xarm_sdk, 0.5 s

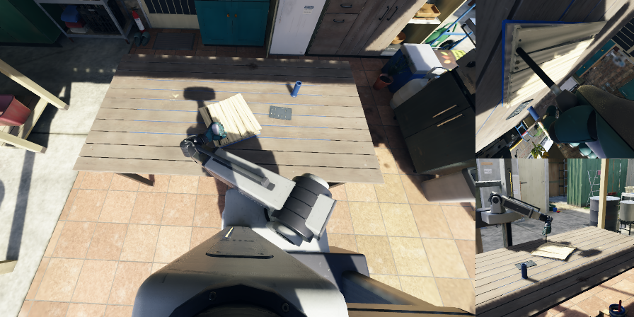R 451 237 143, 17 -98 -5, 92 18 -34, 0, tips 36 65 102, 18 32 74, 5 29 74, -8 26 69, -20 27 69. Base. Camera 9 175 884, 36 1 -93, 3 -100 0
arm.set_servo_cartesian([450.9, 236.7, 142.9, -98.2, 69.7, -177.8])
arm.set_gripper_position(0)
arm.move_thumb(35.8, 65.2, 101.7)
arm.move_index(18.5, 32.2, 74.2)
arm.move_middle(5.3, 28.8, 73.5)
arm.move_ring(-8.5, 25.8, 69.2)
arm.move_little(-20.0, 27.2, 69.5)
base.move(0.0, 0.0, 0.0)

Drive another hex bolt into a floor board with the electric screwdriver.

arm.set_servo_cartesian([448.9, 235.8, 143.5, -98.9, 71.5, -178.5])
arm.move_thumb(33.8, 69.2, 99.7)
arm.move_index(19.0, 31.5, 72.8)
arm.move_middle(5.4, 28.8, 73.4)
arm.move_ring(-9.4, 27.9, 52.3)
arm.move_little(-17.7, 28.6, 47.9)
